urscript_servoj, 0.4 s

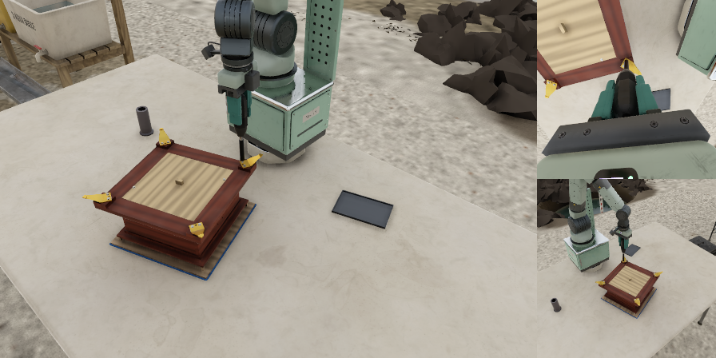R joints -2 7 30 134 -5 40 -70, 270 126 1054, 0 0 -100, -97 -25 0, 31. Camera 862 762 1583, -56 -52 -64, -68 73 0
servoj([-0.0290, 0.1170, 0.5220, 2.3376, -0.0881, 0.7057, -1.2138])
rq_move(170)

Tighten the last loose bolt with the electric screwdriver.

servoj([-0.0340, 0.1320, 0.5194, 2.3442, -0.1017, 0.6866, -1.2015])
rq_move(255)
